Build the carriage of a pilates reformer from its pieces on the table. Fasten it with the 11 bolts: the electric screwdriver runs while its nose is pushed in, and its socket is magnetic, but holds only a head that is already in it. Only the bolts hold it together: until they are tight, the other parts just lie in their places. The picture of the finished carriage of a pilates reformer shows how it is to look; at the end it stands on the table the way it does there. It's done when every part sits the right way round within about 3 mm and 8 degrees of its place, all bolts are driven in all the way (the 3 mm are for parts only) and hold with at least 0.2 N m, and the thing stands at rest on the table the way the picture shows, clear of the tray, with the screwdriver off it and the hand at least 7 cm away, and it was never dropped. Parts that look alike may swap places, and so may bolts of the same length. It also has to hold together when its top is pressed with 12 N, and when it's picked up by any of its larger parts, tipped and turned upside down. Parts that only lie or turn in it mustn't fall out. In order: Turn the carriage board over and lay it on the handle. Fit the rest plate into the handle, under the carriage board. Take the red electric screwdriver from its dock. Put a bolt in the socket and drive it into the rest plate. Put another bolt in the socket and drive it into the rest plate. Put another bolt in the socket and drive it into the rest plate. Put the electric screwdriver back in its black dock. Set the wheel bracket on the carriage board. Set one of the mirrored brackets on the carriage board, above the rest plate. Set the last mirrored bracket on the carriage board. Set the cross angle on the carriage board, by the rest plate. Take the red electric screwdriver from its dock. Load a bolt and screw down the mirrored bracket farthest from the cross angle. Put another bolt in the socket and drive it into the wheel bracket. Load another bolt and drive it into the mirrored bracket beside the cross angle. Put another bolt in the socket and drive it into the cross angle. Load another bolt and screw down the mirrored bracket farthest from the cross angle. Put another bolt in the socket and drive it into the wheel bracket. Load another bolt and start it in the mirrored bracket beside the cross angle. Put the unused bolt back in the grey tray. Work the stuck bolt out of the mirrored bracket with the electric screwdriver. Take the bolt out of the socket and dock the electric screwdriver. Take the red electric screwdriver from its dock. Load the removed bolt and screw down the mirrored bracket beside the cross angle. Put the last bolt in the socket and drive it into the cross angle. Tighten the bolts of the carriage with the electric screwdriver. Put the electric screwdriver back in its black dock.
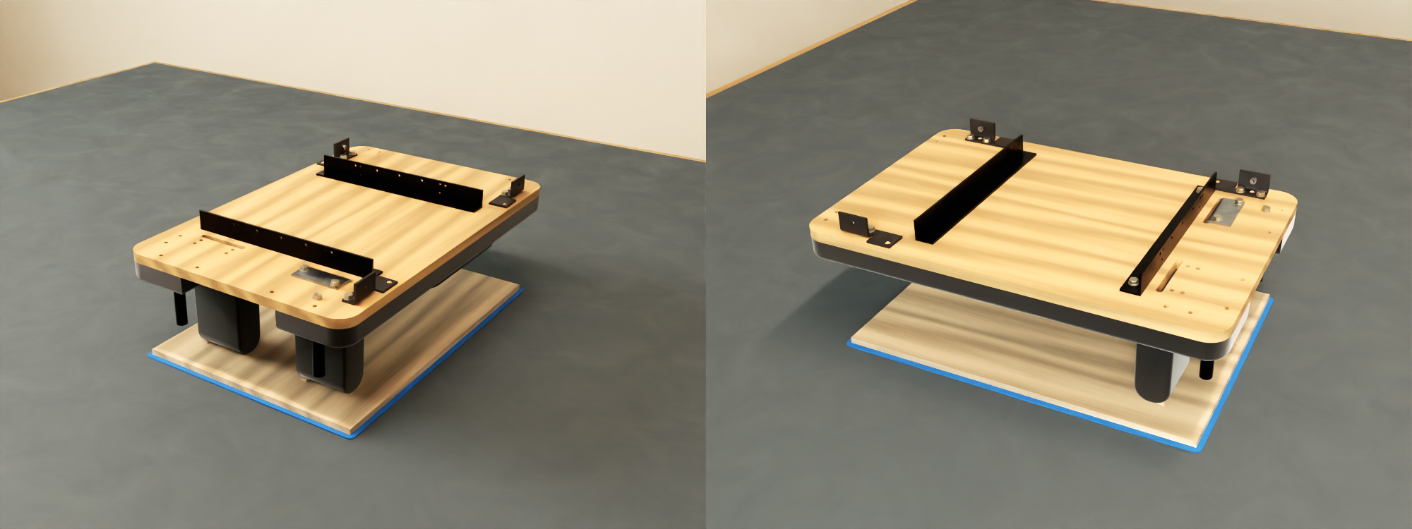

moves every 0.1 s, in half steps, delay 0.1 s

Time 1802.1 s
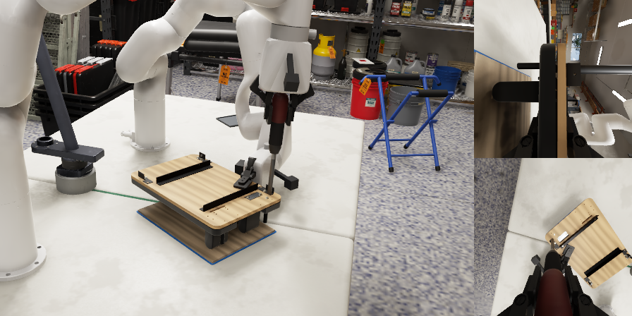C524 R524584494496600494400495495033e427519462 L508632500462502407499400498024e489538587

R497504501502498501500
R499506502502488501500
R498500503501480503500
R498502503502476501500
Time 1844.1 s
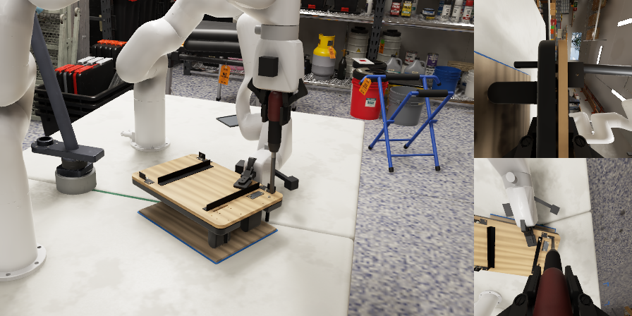C524 R523584496504600491591493459033e422517460 L508632500462501408500400499024e490538587

R496498500502466501500
R497498498502466501500
R496498500502464501500
R496500500502464501500
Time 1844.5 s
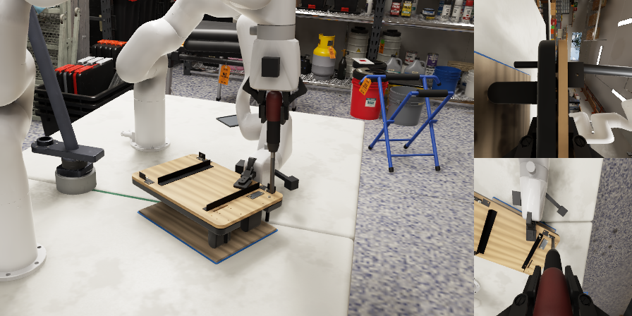C524 R523584495506600492598493480033e420516459 L508632500461502408499400499024e490538587

R496500500502464501500
R497498498502464501500
R498500496503466502500
R496500495503466502500
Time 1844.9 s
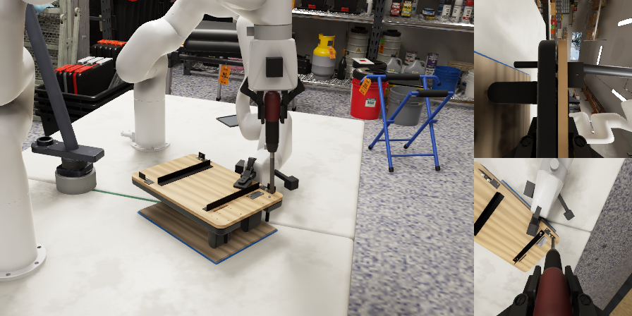C524 R522584494508600494599493509033e418515458 L508632500462501408500400499024e490538587

R495500497502464501500
R497502498502464501500
R497502498502472504500
R499502497502484504500
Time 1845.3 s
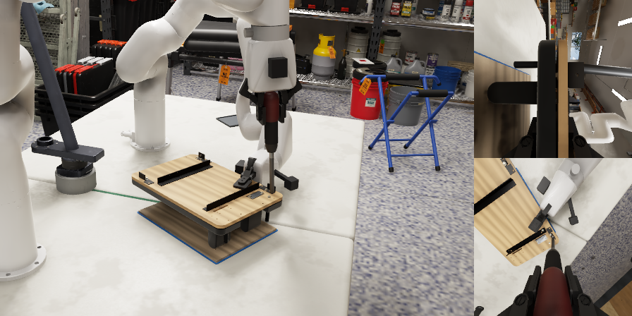C524 R522584494509600496595493530033e416514458 L508632500461501408499400499024e490538587

hold
hold
hold
hold
